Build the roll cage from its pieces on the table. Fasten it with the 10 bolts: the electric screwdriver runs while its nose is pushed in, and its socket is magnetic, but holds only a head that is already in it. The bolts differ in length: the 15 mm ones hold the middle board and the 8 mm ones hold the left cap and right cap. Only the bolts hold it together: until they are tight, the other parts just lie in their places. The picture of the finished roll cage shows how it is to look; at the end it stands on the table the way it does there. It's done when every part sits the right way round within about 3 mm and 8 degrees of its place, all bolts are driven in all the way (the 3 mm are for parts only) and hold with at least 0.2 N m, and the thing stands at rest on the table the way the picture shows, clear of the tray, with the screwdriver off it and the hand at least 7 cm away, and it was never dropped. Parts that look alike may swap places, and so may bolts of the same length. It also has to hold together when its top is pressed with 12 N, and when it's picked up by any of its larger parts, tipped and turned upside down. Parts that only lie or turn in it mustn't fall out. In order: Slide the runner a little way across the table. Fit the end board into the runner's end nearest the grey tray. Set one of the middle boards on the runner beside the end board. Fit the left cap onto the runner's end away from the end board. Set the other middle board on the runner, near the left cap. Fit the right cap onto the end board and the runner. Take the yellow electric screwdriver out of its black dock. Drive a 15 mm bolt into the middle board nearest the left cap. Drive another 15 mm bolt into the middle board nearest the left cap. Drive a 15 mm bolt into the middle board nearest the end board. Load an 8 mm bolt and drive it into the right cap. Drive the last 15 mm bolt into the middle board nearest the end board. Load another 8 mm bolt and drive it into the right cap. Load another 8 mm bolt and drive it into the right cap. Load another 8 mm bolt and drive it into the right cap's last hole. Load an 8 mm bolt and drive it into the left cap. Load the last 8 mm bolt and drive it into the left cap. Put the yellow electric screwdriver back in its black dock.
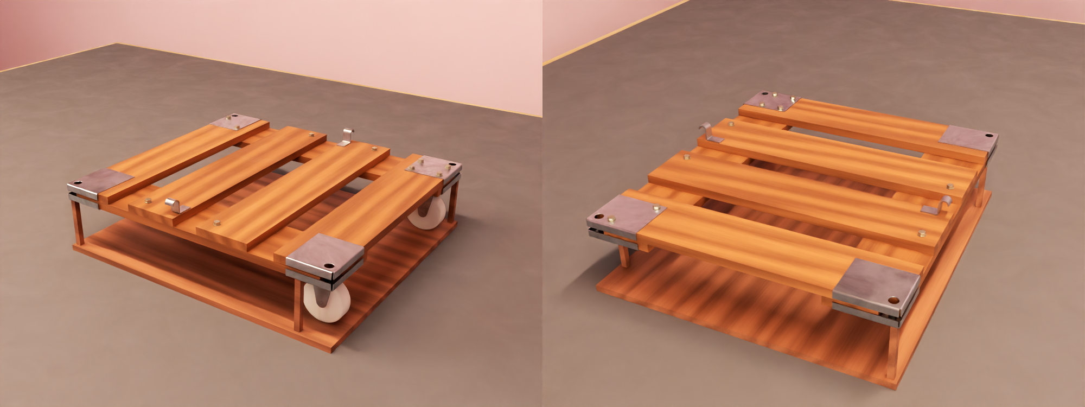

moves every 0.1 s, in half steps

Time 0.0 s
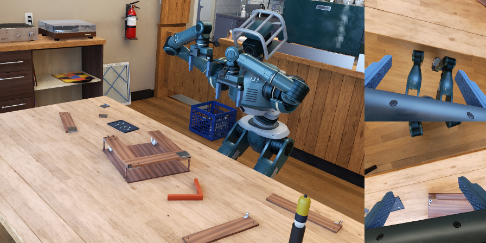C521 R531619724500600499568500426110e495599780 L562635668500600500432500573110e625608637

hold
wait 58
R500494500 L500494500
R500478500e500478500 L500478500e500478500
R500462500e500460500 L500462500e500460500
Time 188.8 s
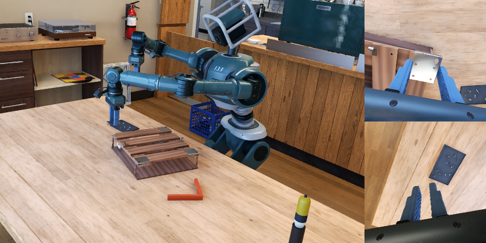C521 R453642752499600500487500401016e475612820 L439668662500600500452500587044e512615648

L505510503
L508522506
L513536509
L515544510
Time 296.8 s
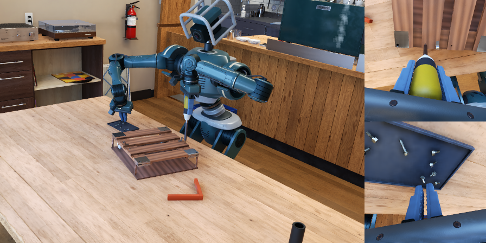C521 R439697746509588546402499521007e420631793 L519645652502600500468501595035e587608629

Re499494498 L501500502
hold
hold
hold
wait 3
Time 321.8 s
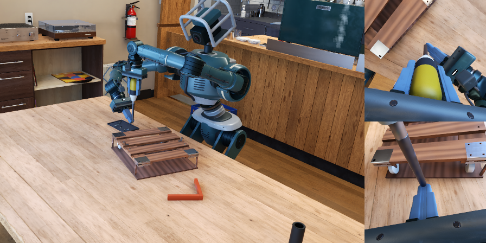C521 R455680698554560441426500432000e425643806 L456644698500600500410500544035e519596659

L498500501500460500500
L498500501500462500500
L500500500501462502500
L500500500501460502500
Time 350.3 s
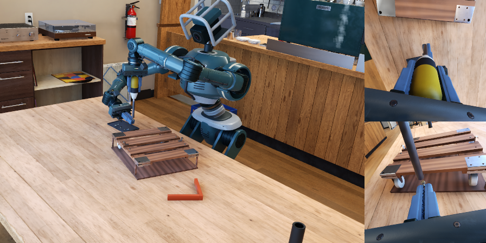C521 R455680698565528429426500432002e431655811 L455641699500600501406500465035e517601658

L498510499
L498506499
L500504500
R500498500 L502504499
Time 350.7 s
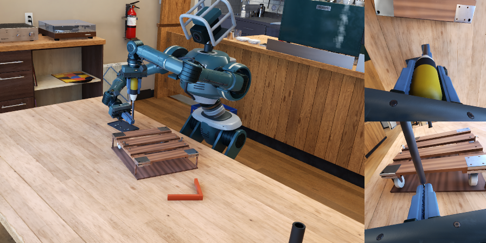C521 R455680698565528429426500432002e431655811 L455643698500600501406500465035e517602657

L502504501500512500500
L502502501499528498500
L503502503499538498500
L501502502500540500500
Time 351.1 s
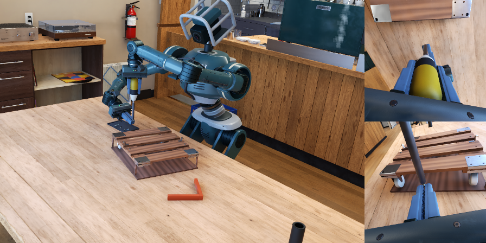C521 R455680698565528429427500432002e431655810 L455643698500600501403500477035e517602658

L501500502500542500500
L500502500500540500500
L500502500500540500500
L502500499502540499500
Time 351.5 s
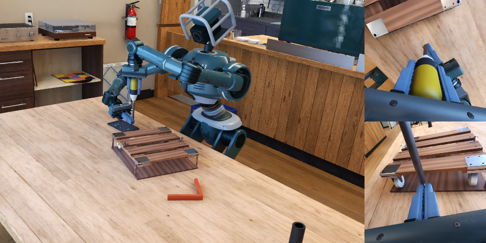C521 R455680698565528429426500432002e431655811 L455643699500600500401500510035e517603658

L502500499502540499500
L502500499500540500500
L500502500500540500500
L500502500500540500500
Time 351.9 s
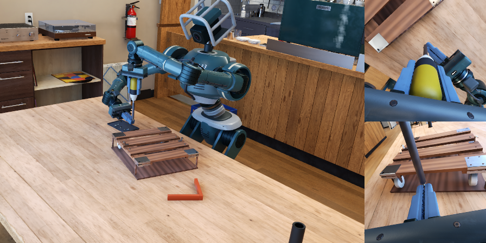C521 R455680698565528429426500432002e431655810 L456643698501600501408500539035e517604657

L500500500500540500500
L500500500500538500500
L502500499500538500500
L502500499500540500500
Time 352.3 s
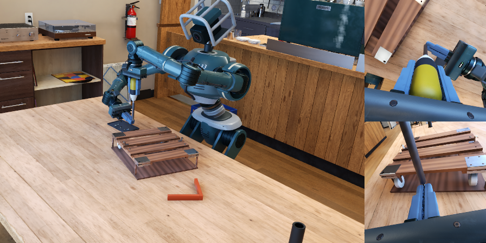C521 R455680698565528429426500432001e431655810 L456643698501600500423501563035e516605658

L502500499500540500500
L500500500500540500500
L500500500500540500500
L500500500500538500500
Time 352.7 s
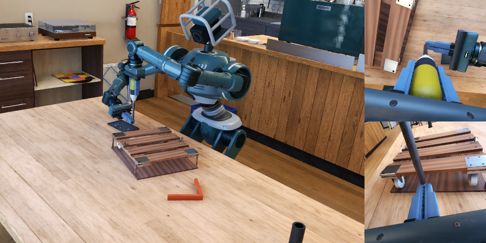C521 R455680698565528429426500432002e431655810 L456644698501600500445501583035e516606657

L500500500500538500500
L500500500500538500500
L500500500500528500500
hold
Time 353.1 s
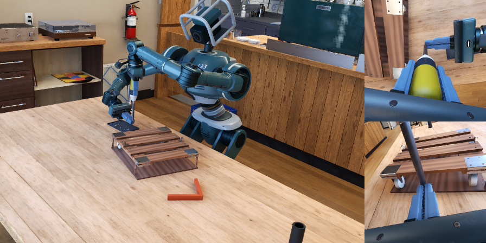C521 R455680698565528429426500432002e431655811 L456644698501600500467501595035e516606657

hold
hold
hold
hold
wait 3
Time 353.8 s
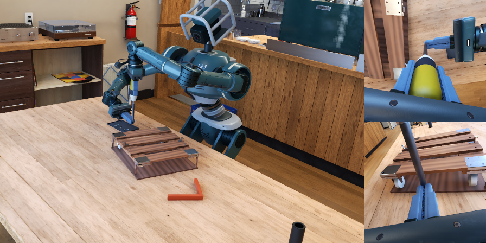C521 R455680698565528429426500432001e431655811 L456644698501600500468501595035e516606657

hold
hold
R500500500500500500514
R500502500500500500507
hold
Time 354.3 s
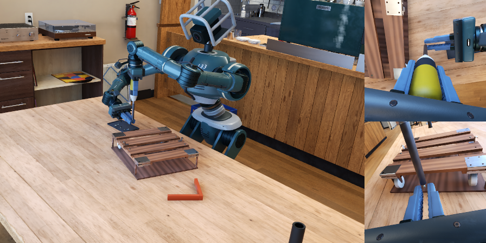C521 R455680698565528429426500432007e431655810 L456644698501600500468501595035e516606657

hold
hold
R497498503
R492496509
R486494517499498502500 L501498498500498500500
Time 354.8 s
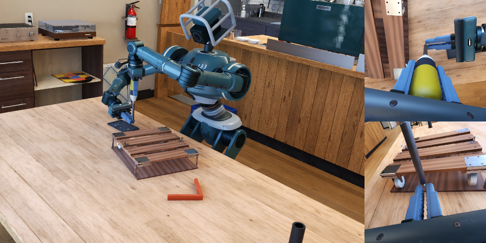C521 R455679699565528429426500432007e431655811 L456644698501600500468501595035e516606657

R480492525498498507500 L500496494500494500500
R475492528495498518500 L496490480500486500500e509482495
R475494530487494533500 L494482464500474500500
R479500527481490551500 L490474443500462500500
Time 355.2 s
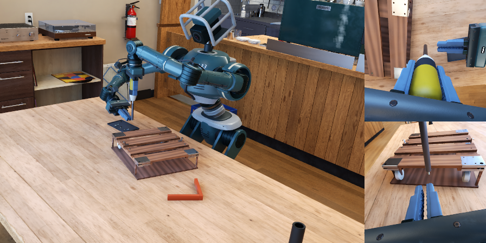C521 R450678704563533429429486431007e431651816 L455642694501600500458501591035e517604656

R482508526477486563500 L488472422500454500500e523468487
R486510523475482572500 L487476410501456502500e525464486
R488510522477478578500 L485486411501466502500
R487508520480474581500 L484498417500480500500
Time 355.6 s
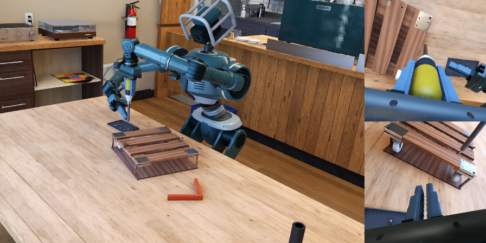C521 R447680709550550430457444429007e431646822 L452638677501600501433500575035e522599654

R485508521482470576500 L488508429
R486510523486466575500 L492510444498498501500
R486508525489464576500 L495508462
R486508525491460576500 L496502478
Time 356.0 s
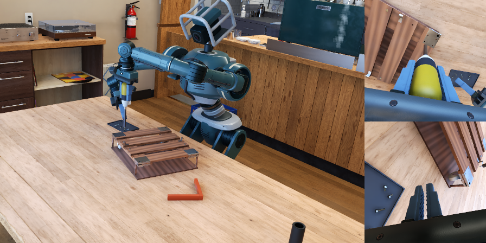C521 R444682714533567433512427433007e432641825 L450640664501600501431500572035e522601652

R488508522496458572500
R488508522500456571500
R486506523502454572500
R486506525507450569500
